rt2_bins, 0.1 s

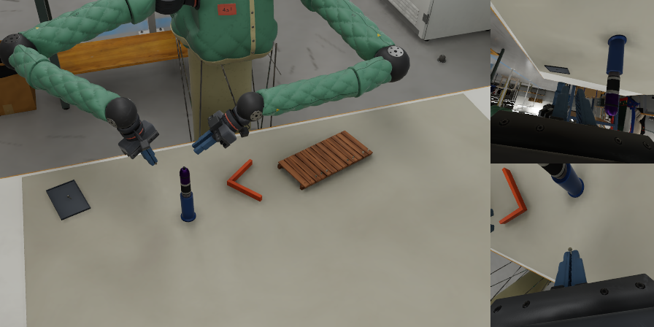R 639 -427 147, 1 32 -95, 48 -83 -28, 2. L 661 -287 182, -1 -82 -58, 100 -1 0, 13. Base. Camera 1988 -551 1357, -70 22 -68, 29 96 1

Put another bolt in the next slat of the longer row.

0 130 137 130 130 119 152 255 128 128 128 128 128 128 224 128 128 128
